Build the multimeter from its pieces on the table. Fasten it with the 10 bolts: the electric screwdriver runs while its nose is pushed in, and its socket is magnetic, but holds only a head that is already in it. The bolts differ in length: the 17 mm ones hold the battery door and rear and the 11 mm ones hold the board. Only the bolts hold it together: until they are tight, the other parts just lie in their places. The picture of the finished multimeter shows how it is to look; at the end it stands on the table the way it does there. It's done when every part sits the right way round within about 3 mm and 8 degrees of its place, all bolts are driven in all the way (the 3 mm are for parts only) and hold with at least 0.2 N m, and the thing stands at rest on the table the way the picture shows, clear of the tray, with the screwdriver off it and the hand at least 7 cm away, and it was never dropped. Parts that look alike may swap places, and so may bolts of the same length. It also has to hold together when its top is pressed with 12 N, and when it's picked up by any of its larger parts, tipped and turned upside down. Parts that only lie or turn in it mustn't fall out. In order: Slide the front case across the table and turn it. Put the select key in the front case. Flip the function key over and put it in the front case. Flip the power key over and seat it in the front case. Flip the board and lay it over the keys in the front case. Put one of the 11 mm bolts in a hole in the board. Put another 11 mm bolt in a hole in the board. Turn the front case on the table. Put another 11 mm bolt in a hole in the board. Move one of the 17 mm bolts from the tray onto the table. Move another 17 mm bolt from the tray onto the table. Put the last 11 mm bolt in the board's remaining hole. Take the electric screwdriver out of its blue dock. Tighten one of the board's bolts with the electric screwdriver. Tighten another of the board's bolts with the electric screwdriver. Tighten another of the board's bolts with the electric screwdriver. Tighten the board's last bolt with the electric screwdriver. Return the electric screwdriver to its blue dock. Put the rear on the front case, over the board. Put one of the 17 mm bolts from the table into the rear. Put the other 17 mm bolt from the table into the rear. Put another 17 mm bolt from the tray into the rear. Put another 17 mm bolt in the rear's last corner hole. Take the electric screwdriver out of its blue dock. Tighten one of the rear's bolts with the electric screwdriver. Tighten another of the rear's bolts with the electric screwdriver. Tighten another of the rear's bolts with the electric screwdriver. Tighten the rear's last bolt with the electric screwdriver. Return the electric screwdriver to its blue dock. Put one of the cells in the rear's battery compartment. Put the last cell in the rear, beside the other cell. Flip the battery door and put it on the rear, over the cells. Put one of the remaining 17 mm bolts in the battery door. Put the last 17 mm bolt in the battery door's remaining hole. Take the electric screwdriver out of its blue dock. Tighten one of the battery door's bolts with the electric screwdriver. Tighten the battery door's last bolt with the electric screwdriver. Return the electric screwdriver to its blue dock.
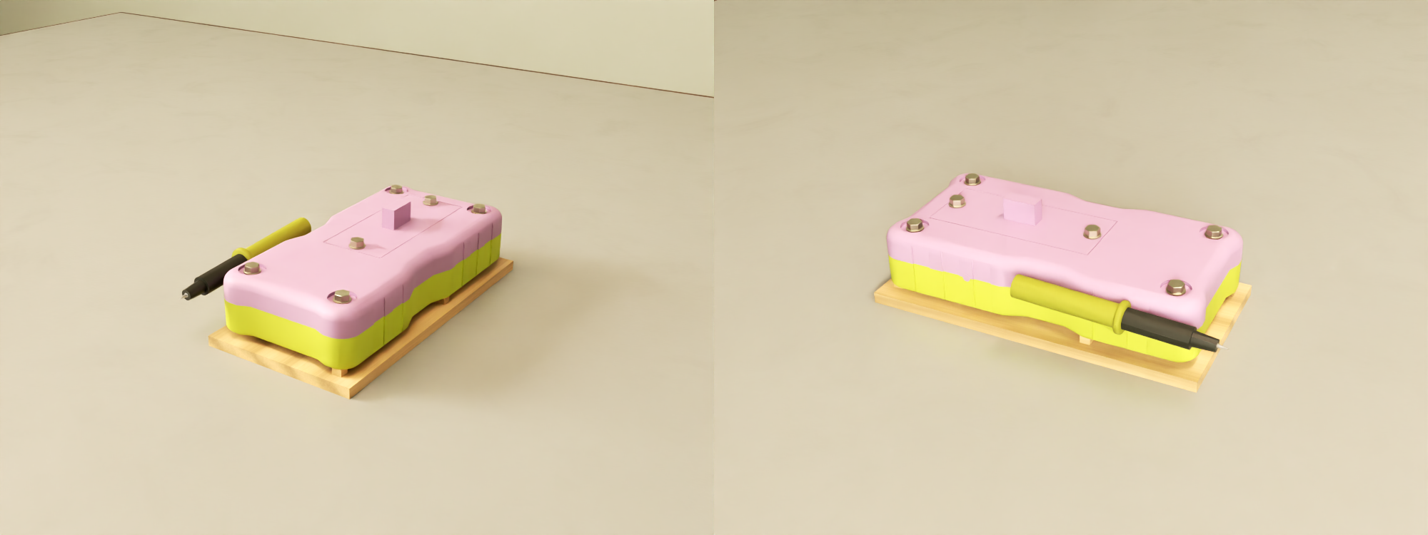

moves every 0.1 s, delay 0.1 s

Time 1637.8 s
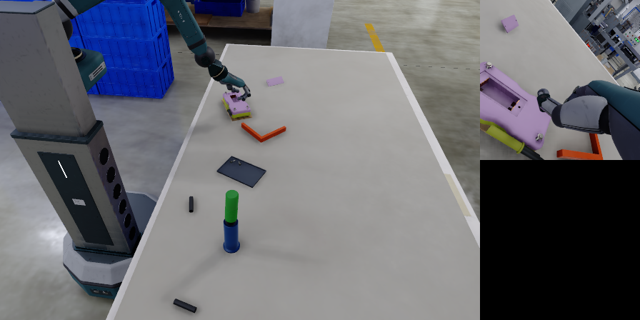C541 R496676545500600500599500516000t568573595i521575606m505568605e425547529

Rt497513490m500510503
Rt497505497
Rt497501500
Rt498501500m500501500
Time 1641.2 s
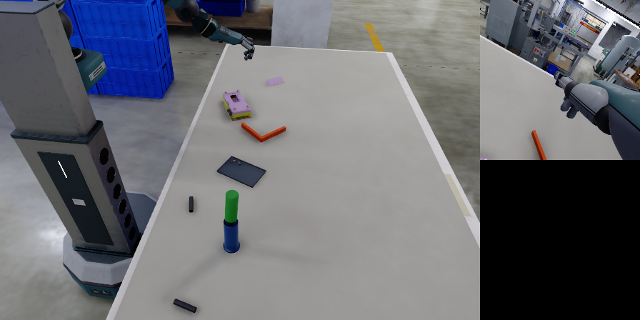C541 R498622527524595522595483473000t564595580i523580605m505584611e395516518

R502501474510513492500
R502501473510513491500
R502502473511513491500
R502502473511513491500
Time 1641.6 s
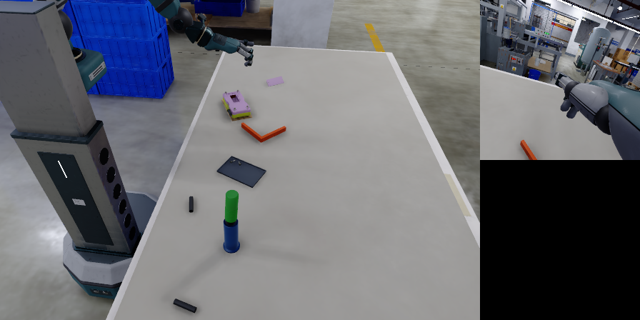C541 R500622517539587530585478453000t564595580i523580605m505584611e397517515

R501502473511512491500
R501502473511512490500
R501502473511512490500
R501502473511511490500
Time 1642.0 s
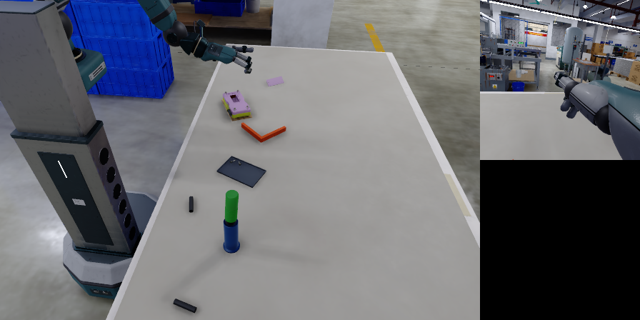C541 R501622506556575535572476434000t564595580i523580605m505584611e400519511

R502502473511511489500
R502502472511511489500
R502502472512510489500
R502502472512510488500
